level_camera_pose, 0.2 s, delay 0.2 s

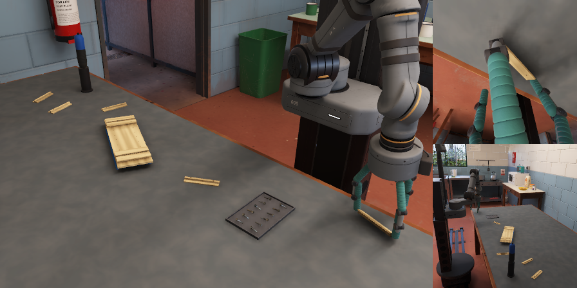R 395 587 722, 13 99 8, -86 15 -49, 110. Base. Camera 612, 1 49 87, 100 -1 0
R599647430513599508414515451110 B500500500

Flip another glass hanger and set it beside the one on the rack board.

R591641435518598508412520456107
